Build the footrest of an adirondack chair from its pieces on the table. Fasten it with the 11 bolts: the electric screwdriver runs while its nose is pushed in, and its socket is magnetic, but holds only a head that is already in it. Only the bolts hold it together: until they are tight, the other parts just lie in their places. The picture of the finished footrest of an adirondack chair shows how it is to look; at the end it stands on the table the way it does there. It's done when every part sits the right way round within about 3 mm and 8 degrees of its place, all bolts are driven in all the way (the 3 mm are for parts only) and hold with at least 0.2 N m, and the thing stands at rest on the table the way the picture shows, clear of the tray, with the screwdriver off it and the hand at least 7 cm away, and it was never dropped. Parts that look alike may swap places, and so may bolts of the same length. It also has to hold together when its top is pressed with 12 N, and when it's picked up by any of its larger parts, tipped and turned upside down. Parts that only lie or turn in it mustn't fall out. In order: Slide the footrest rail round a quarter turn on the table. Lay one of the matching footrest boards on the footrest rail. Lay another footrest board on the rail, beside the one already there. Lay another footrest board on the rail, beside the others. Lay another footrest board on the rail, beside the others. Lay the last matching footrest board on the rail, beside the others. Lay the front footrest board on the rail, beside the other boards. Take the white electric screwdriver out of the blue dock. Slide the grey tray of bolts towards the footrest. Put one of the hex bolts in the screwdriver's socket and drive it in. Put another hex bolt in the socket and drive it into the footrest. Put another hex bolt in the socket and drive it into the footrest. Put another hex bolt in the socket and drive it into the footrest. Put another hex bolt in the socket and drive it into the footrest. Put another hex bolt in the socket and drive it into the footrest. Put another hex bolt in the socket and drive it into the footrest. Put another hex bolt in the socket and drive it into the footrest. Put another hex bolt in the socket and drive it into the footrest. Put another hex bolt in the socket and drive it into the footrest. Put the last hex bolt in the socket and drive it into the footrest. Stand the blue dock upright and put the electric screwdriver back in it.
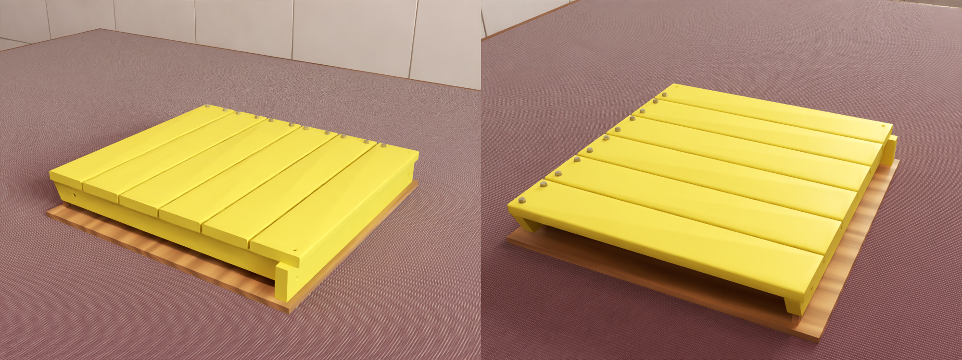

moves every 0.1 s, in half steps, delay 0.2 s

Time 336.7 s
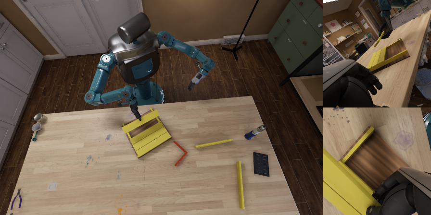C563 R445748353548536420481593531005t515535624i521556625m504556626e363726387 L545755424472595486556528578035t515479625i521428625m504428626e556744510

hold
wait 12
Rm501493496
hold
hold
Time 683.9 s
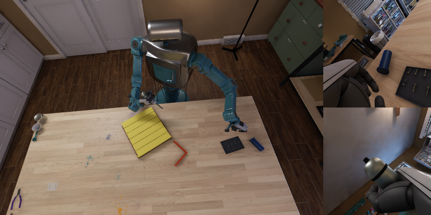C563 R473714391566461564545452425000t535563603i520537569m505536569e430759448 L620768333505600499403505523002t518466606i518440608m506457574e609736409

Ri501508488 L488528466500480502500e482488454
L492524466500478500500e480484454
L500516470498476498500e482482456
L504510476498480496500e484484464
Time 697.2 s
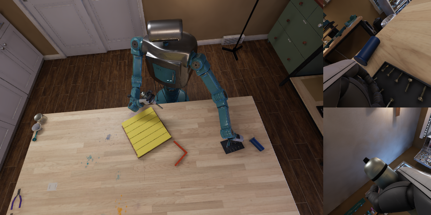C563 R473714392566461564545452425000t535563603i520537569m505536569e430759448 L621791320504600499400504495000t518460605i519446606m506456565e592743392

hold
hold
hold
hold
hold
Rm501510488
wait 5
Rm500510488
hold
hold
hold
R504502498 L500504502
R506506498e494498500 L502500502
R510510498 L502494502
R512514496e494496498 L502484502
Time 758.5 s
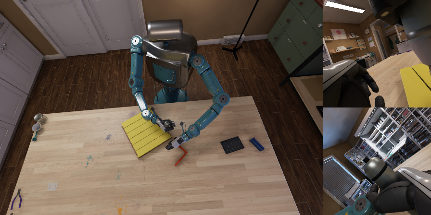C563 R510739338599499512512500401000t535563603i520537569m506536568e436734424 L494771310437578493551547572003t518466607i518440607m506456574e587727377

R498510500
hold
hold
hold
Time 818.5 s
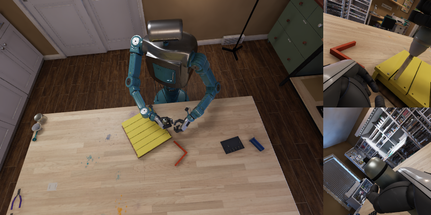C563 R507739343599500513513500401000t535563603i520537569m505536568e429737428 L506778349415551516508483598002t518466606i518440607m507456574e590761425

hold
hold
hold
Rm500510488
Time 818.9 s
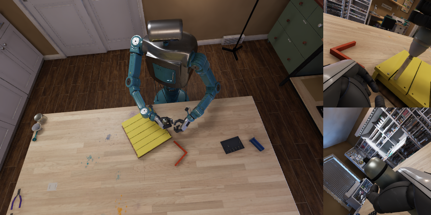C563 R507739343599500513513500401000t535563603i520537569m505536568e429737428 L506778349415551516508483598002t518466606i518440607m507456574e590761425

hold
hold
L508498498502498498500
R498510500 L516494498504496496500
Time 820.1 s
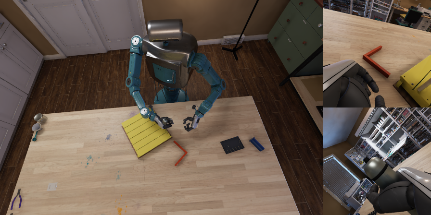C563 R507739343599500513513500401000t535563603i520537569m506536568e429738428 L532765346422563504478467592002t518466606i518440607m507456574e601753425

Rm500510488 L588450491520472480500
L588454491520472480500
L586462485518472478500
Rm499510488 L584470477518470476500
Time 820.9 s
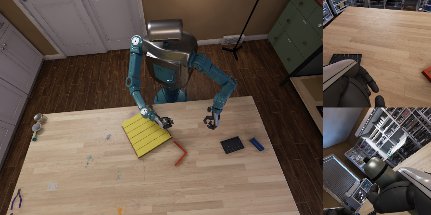C563 R507740343599500513513500401000t535563603i520537569m505536568e429738428 L567753339445583494434461564002t518466606i518440607m507456574e613735414

L576532453514462462500
L574536453514462462500e505422444
Ri501508488 L568534455512464464500
L562528459510468468500e483462448
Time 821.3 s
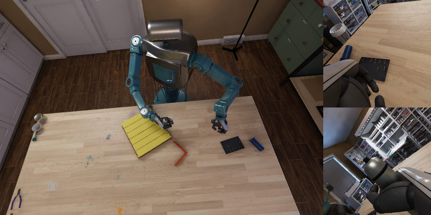C563 R507740343599500513513501401000t535563603i520537569m505536568e429738428 L584760329471595492411476539002t518466606i518440607m507456574e615721403

R498510500 L558528461508470472500
Rm500510488 L552536463508472474500
L546544462508476476500
L534542470508482480500
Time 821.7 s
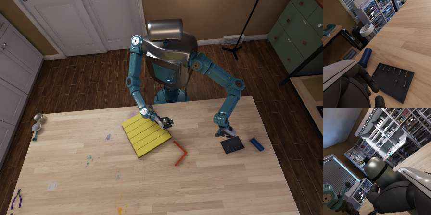C563 R507740343599500513513500401000t535563603i520537569m505536568e429738428 L598766321493600495401494516002t518466606i518440607m507456574e609720393

L524538480506488484500
L512530488502494490500
L504522494500498496500
L500512498
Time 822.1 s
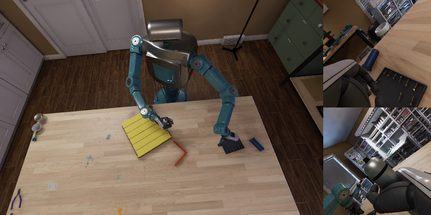C563 R507740343599500513513500401000t535563603i520537569m505536568e429738428 L605774317505600500400505505002t518466606i518440607m507456574e601726387

Rm501511490 L498506500500500500500
R498510500
hold
Rm500510489
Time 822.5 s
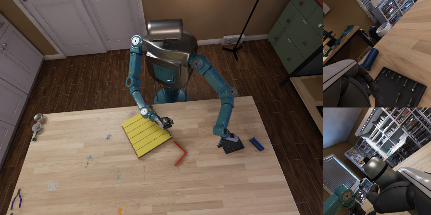C563 R507740343599500513513500401000t535563603i520537569m506536568e430738428 L605775316505600499400505505002t518466606i518440607m507456574e600727387

hold
hold
R498510500
hold
hold
Rm499510489
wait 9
Rm500510489
hold
hold
hold
hold
Ri501509489
hold
hold
hold
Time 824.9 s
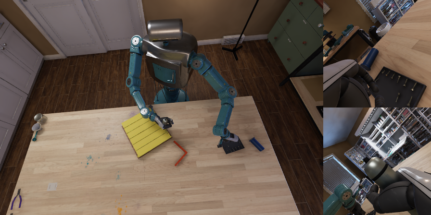C563 R507740343599500513513500401000t535563603i520537569m505536568e429738428 L605775316505600499400505505002t518466606i518440607m507456574e600727387

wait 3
Rm501510488
hold
hold
Ri501508488
Rm500510488
hold
hold
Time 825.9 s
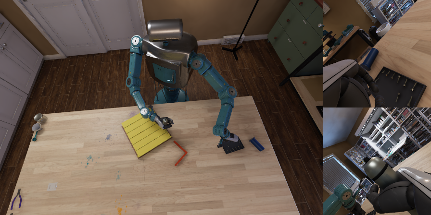C563 R507740343599500513513500401000t535563603i520537569m506536568e429738428 L604775316505600499400505505002t518466606i518440607m507456574e600727387

hold
Rm499510488
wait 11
Rm500510489
Ri502508488
hold
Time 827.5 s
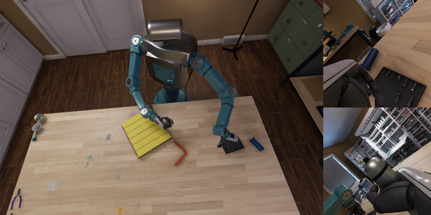C563 R507740343599500513513500401000t535563603i520537569m505536568e429738428 L604775316505600499400505505002t518466606i518440607m507456574e600727387

L500506498
L502514496500498500500
Ri501508488 L504524492
L504534490500498500500
L504538490500498500500
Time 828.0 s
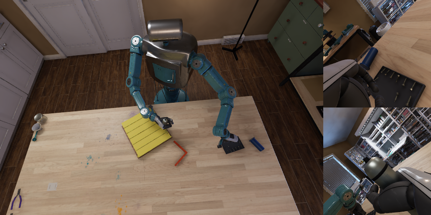C563 R507740343599500513513500401000t535563603i520537569m505536568e429738428 L605778316505600500400505504002t518466606i518440607m507456574e599728387

L504540492500496502500
L504534494
L502528496
L502518500
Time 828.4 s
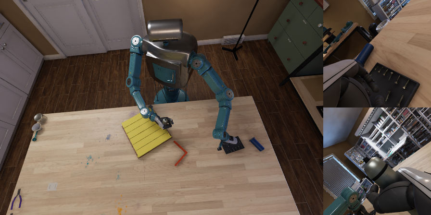C563 R507740343599500513513500401000t535563603i520537569m505536568e429738428 L606785314504600500400504502002t518466606i518440607m507456574e596731386

L500512500
L500506500
hold
hold
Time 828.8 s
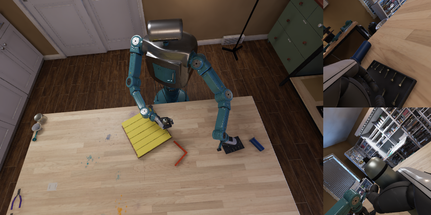C563 R507740343599500513513500401000t535563603i520537569m505536568e429738428 L606788314504600500400504502002t518466606i518440607m507456574e595732386

hold
hold
Ri501508488
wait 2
L500502500
L500506498
L500510498
Rm501510488 L500512498
L500514498500500498500
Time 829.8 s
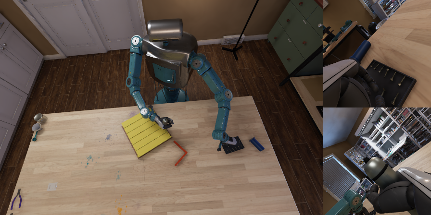C563 R507740343599500513513500401000t535563603i520537569m505536568e429738428 L606789314504600500400504502002t518466606i518440607m507456574e595733386

L500514498
L500512498
L500514500t500501501
Rm500510489 L500502498
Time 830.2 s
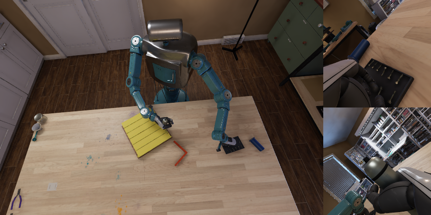C563 R507740344599500513513500401000t535563603i520537569m506536568e429738428 L606791314505600499400505502002t518465605i518440607m507456574e594733386

L498502500t500501502i500499501
Rm499510489
hold
hold
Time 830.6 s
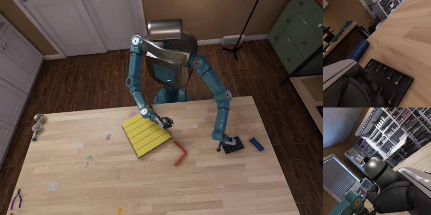C563 R507740343599500513513500401000t535563603i520537569m506536568e429738428 L606791314505600499400505502002t518465606i518440608m507456574e594733386

Lt499502501
hold
Lt499503501
hold
Lt499503502
Lt500499501i500501500
L498506500t500499499i500502499m500500499
Lt501496498i501504498m500500497
L500502500i501504498
L500502500m500500497
Rm500510488 L500504500t500498500i500502500m500500497
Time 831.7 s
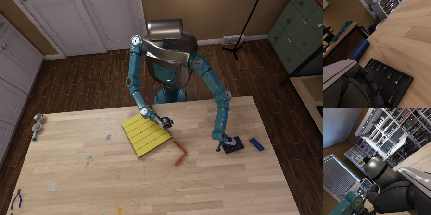C563 R507740343599500513513500401000t535563603i520537569m505536568e429738428 L606791314505600500400505502000t518463605i519443607m507456572e594734386

L500512500i500502500m500500497
Ri500508488 L500508500t500498500i500502500m500500497
Lm500500497
Lt500498500i500502500m500500497
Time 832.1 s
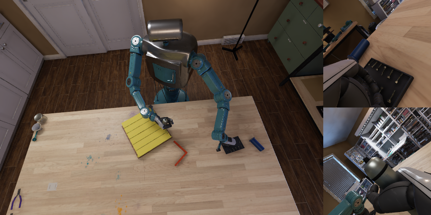C563 R507740344599500513513500401000t535563603i520537569m505536568e429738428 L606791314505600499400505502000t518461604i519446605m507456568e594734386

Ri501508488 L498508500m500500497
Lm500500497
Lt500499501i500501501m500499498
Lt500500501i500500501m500499500
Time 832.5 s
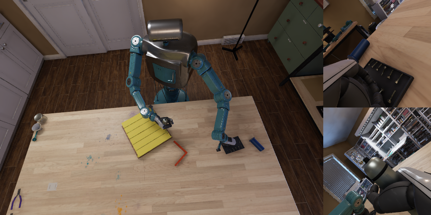C563 R507740344599500513513500401000t535563603i519537569m505536568e429738428 L606791314505600499400505502000t518460604i519446606m507456565e594734386

Lt500499500i500502500
Lt500498499
Lm500500499
hold
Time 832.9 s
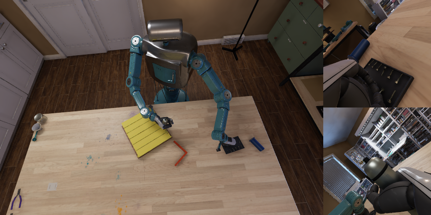C563 R507740344599500513513500401000t535563603i519537569m505536568e429738428 L606791314505600499400505502000t518460605i519446606m507455564e594734386

Ri502508488
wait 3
Li500503500
hold
Ri501508488
L498508500
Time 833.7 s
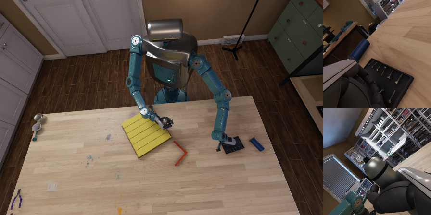C563 R507740344599500513513500401000t535563603i520537569m505536568e429738428 L606791314505600499400505502000t518460604i519446606m507455563e594734386

Lt500497499
Le460556514
Rm500510489
L504514506
L502514502
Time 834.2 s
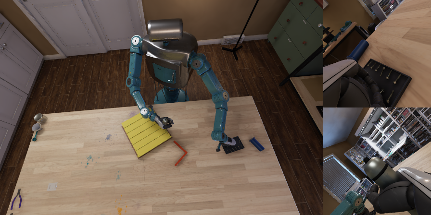C563 R507740344599500513513500401000t535563603i520537569m506536568e430738428 L606791314505600499400505502000t518460605i519447607m507455563e589740387

hold
hold
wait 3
Li500503499
hold
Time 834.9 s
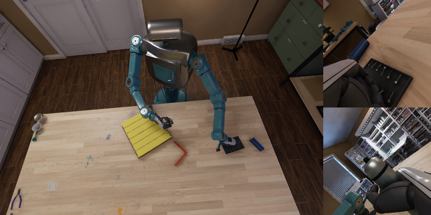C563 R507740344599500513513500401000t535563603i520537569m506536568e430738428 L606791314505600499400505502000t518460604i519447606m507455563e589741388

R500506498502500498500 L502510502
R500500496500500500500 L504506500
R500496498e492494498 L504498502
R498496498 L502490502
R498492498 L498476502
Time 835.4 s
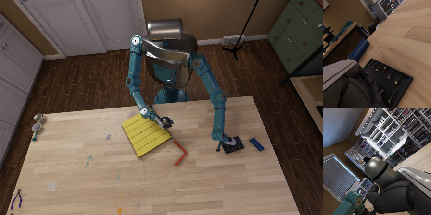C563 R507739343599501513513500401000t535563603i520537569m506536568e429737427 L606791314505600499400505502000t518460605i519447607m507455563e589740388

R498486500500500500500e490488496 L498462504500502502500
R498476502 L490456508500506508500t501496499i501503498
R498470502e482480494 L480456514502510514500
R498472506498498500500 L464462522502518522500
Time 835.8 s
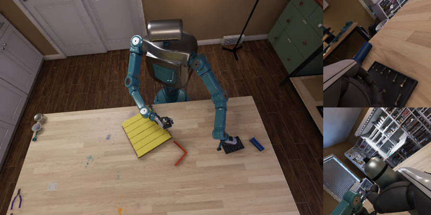C563 R506736343599500513513501401000t535563603i520537569m505536568e427735427 L604783315501600499400501505000t518460605i519447607m507455563e592739389

R494472510496496496500 L450468529500524532500t500497499
R488474520496494494500e480502506 L436478537500530540500i500504498
R482476528494492492500 L426484541502534546500
R474480536492488488500 L420490543501538550500e522514540
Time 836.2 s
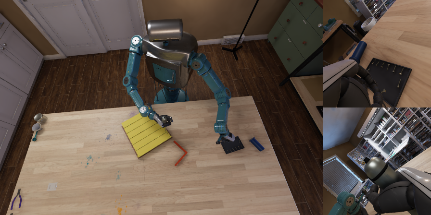C563 R505731346599498515515498401000t535563603i520537569m505536568e423734427 L594777321482598500404482520000t518459605i519447607m507455563e598739395

R472486542490486484500 L418492543501540550500e526504540
R470488546490484484500 L418494545501540552500e528498538
R470488548490484484500e500536528 L416494545501538552500e516506534
R470488548492484482500 L416496545501538552500
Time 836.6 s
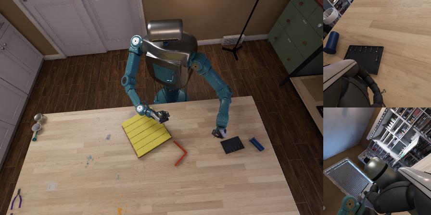C563 R499727354596489524523490403000t535563603i520537569m505536568e419739432 L576775330451586511425451545000t518460606i519447607m507455563e603741404

R472490546492484482500m500510488 L416496543501538552500
R470488546490482482500 L416498543501538552500
R470488546490482482500 L414498543501538552500
R470486546490484484500 L414498545501540552500
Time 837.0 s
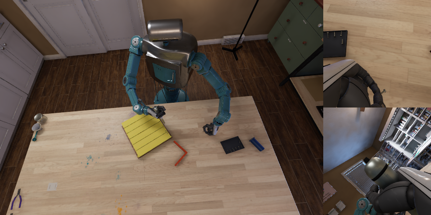C563 R493724365591478536532481407000t535563603i520537569m505536568e419746438 L557773340428564528462430560000t518460606i519447607m507455563e601747409

R472486548490484484500 L414496543499540552500
R472488548490484482500 L410494543499538552500
R470488546490484482500 L408494541501538550500
R470488546490484484500 L408494541501538550500
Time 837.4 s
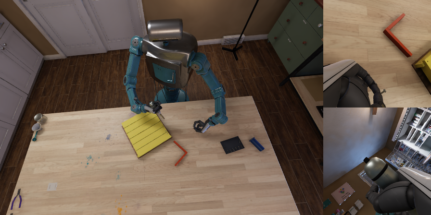C563 R486721375583470547539470413000t535563603i520537569m505536568e419750442 L539771351421535550507424565000t518460606i519447607m507455563e593755412

R470488546488482484500 L408496543501538550500
R474490542490484484500 L410496545501538550500
R480492536492486484500m500510489e516516510 L410496545499538550500e440522485
R486496530492488488500 L410496545500536548500
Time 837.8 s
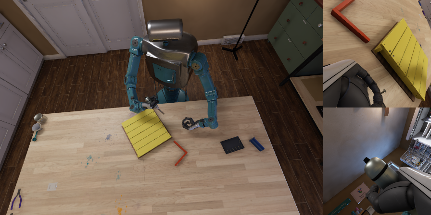C563 R479719385573464558544459420000t535563603i520537569m505536568e419752445 L519768361431507572551434556000t518460606i519447607m507455563e581761410

R494502522494490492500 L412494543502536546500
R502508512496494494500 L422494537502532542500e442508477
R508514504 L436494531500526534500e458500478
R514516498 L456498522500518524500
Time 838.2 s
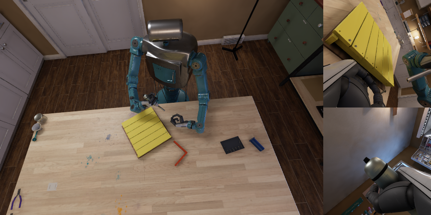C563 R477719390566461564545453424000t535563603i520537569m505536568e422755446 L502766370453487587582457538000t518460606i519447607m507455563e567764406

R512514498 L470498516500512516500
R510510496 L484500510500506508500
R506506496498500500500 L494500504
R504502498
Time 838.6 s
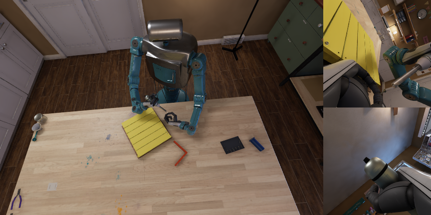C563 R480723389566460564545453424000t535563603i520537569m505536568e424755446 L495766374464482592590469529000t518460606i519447607m507455563e561764404

hold
R500498502498500502500
hold
hold
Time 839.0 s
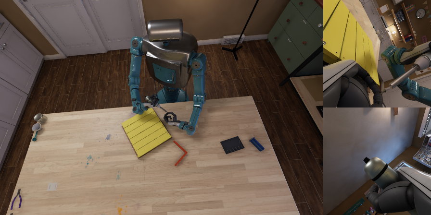C563 R480723389566461564545452425000t535563603i520537569m505536568e425755445 L495766374464482592590469529000t518460606i519447607m507455563e561764404

hold
hold
hold
hold
hold
hold
hold
hold
hold
hold
hold
Rm501510489
hold
hold
Rm500510489
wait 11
Rm499510489
hold
hold
hold
hold
hold
hold
Rm501510489
hold
hold
hold
hold
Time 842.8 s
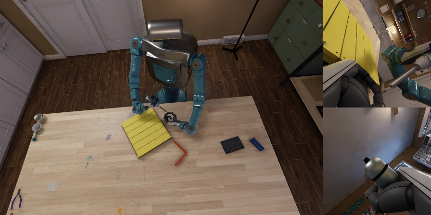C563 R480723389566461564545452425000t535563603i520537569m506536568e424755445 L495766374464482591590469529000t518460606i519447607m507455563e561764404

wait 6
Rm500510490
hold
hold
L500498500i501504497
L498490498t501496498
L496484498t501495498i501505497
L496484498
